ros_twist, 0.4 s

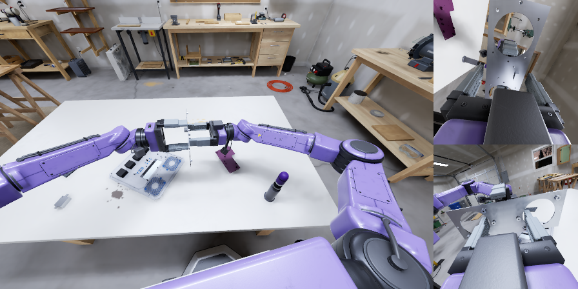R 511 -10 280, 4 99 10, 99 -3 -11, 78. L 507 12 283, -4 -99 -10, 10 -10 99, 94. Base. Camera 126 -18 653, 64 -15 -75, -22 -97 0

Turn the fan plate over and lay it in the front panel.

right_twist: {linear: {x: 0.000, y: 0.000, z: 0.000}, angular: {x: 0.00, y: 0.00, z: 0.00}}
right_gripper: {position: 0.073}
left_twist: {linear: {x: 0.000, y: -0.003, z: 0.000}, angular: {x: 0.00, y: 0.00, z: 0.00}}
left_gripper: {position: 0.090}
cmd_vel: {linear: {x: 0.000, y: 0.000}, angular: {z: 0.000}}
